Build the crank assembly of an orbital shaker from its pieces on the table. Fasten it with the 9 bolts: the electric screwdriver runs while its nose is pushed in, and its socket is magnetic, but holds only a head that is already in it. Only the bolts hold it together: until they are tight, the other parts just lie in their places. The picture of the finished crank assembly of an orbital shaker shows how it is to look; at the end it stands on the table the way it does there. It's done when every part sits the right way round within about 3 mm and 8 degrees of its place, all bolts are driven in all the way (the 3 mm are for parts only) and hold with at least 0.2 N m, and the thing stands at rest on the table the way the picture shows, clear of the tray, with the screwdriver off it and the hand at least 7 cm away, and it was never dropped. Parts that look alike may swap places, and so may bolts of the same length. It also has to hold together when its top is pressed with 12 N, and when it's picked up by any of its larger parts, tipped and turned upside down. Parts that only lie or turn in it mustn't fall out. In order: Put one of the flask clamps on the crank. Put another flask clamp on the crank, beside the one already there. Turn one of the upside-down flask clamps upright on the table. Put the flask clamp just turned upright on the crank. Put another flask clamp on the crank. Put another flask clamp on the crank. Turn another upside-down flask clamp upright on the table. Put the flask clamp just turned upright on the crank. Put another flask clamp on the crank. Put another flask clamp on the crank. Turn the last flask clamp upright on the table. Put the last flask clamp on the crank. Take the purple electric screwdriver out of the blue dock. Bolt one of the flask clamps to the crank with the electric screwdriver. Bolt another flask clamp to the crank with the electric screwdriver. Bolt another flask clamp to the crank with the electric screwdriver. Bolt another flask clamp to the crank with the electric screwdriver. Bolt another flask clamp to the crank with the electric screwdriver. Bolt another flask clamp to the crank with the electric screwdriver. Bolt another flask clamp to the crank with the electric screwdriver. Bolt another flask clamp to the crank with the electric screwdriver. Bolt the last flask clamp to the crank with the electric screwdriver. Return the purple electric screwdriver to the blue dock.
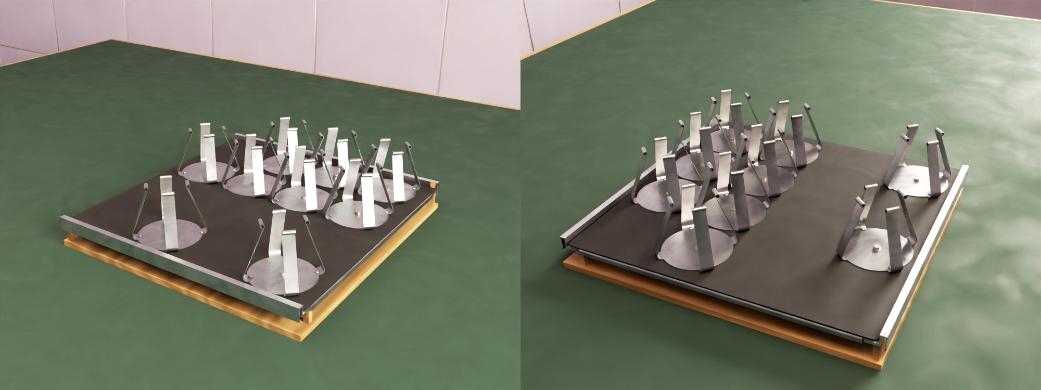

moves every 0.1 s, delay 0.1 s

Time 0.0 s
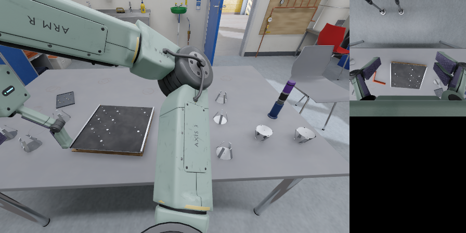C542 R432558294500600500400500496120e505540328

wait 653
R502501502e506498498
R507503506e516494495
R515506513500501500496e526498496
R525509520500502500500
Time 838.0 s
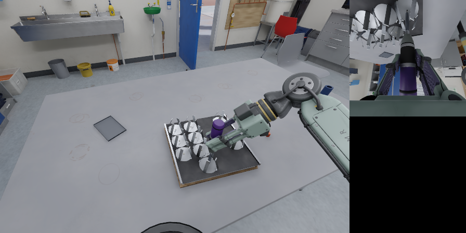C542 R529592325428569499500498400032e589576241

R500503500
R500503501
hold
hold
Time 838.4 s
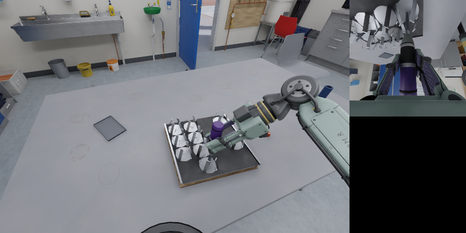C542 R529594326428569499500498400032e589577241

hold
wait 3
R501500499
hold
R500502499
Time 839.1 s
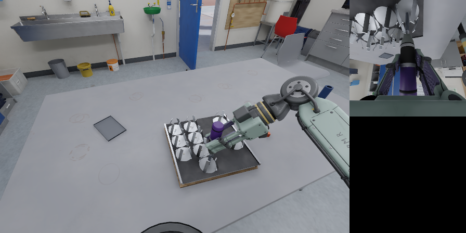C542 R529594326428569499500498400032e589577241

R499504500
R500505500
R500506500
hold
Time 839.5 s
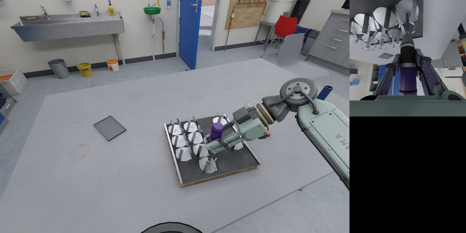C542 R529595326427569499500498400032e589577241

R500505499
hold
R500505500
hold
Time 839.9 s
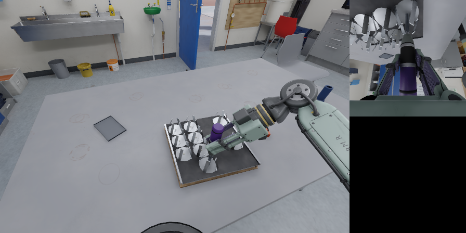C542 R529595325427569499500498400032e589578240

R500505501
hold
R499504501
hold
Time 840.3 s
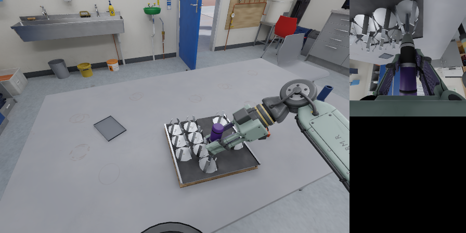C542 R530596326427569499500498400032e589578241

R499504500
R499504499
R500504499
hold
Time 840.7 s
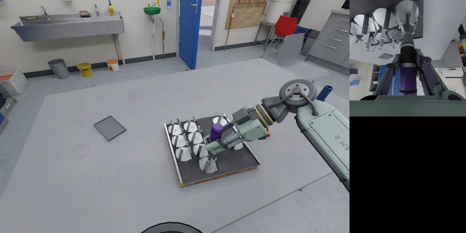C542 R529596325428569499500498400032e589578241

hold
R501504500
R501504501
hold
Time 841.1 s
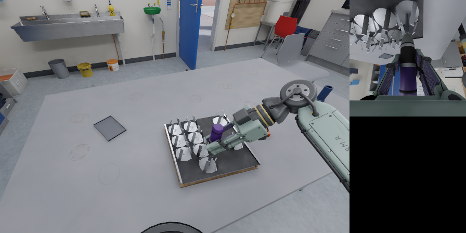C542 R530596325427568499500498400032e589578240

R500504501
R499504501
hold
R499504500
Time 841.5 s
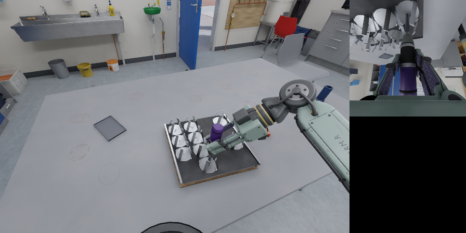C542 R529596326427569498500497400032e589578241

R499504499
R499504499
R499504499
hold
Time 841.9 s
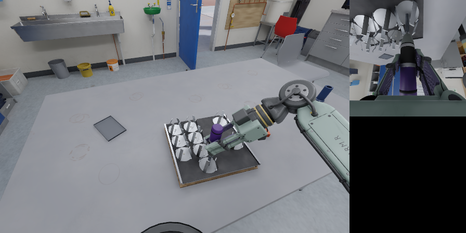C542 R529596325428569499500498400032e589578240

R500504500
hold
hold
R500505501
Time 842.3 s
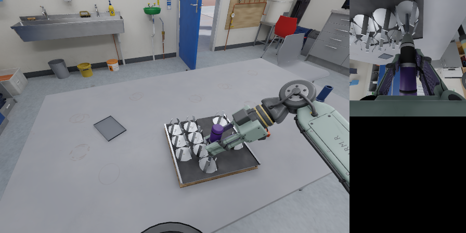C542 R529596325427569498501498400032e589578241

R500505500500501500500
hold
hold
R499505500
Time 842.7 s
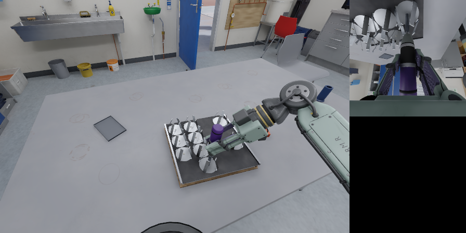C542 R529596325427569499499498400032e589578240

hold
hold
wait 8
R500503500
R500499500
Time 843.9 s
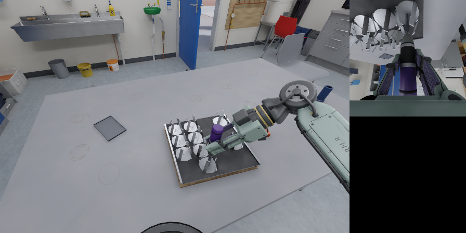C542 R529596325427569499499498400032e589578240

R500493499
R500487499
R501483499
R501485500
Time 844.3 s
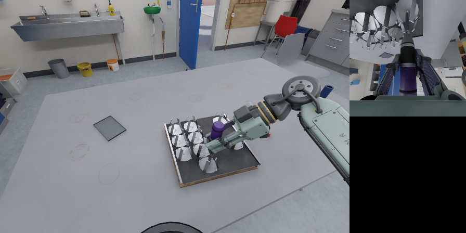C542 R529592325428569499499498400032e588576240

R500491501e500499503
R500496500
hold
hold
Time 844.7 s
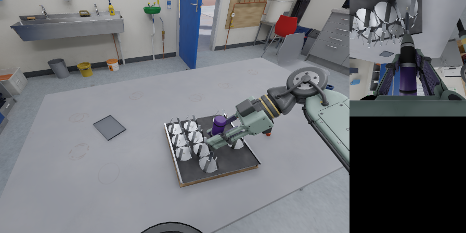C542 R529588325428569499499498400032e588574241

hold
hold
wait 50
R500495500
R500490500
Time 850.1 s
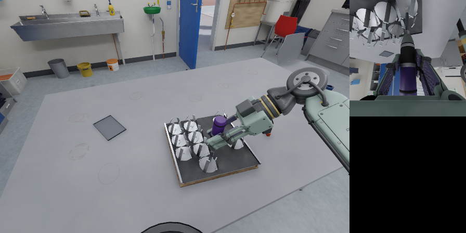C542 R530588325427569499499498400032e588574241

R500482500
R501474501
R500469501
R500468501
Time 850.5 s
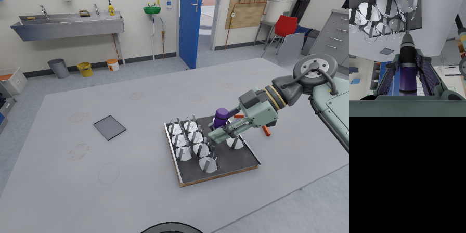C542 R530579325428569499499498400032e588570242

R500475500
R500484500
R500492500
hold
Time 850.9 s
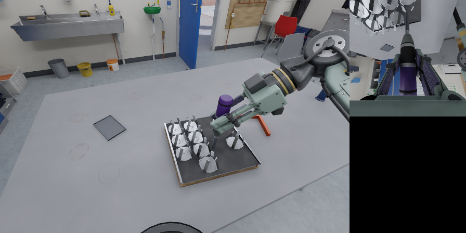C542 R530570325428569499499498400032e587564244

hold
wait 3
B501498500
B502494500
B503489500
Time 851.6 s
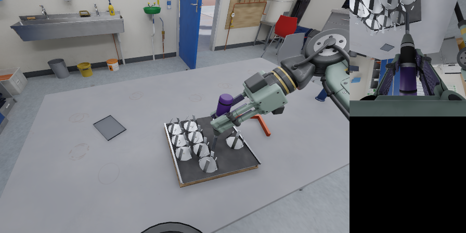C542 R530570325428569499499498400032e588564244

B505484500
B507480500
B508477500
B509473500
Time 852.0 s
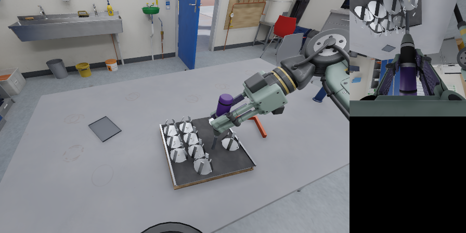C542 R530570325428569499499498400032e587564244

B510470500
B511466500
B512463500
B512462501
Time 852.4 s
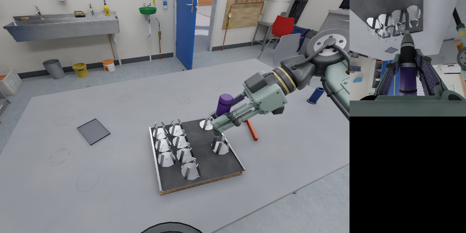C542 R530570325428569499499498400032e588564244

B513460501
B514458500
B514456500
B514456500
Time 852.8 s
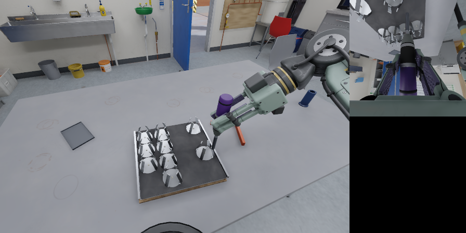C542 R530570325428569499499498400032e588564244

B515455500
B515455500
B514457500
B514457501
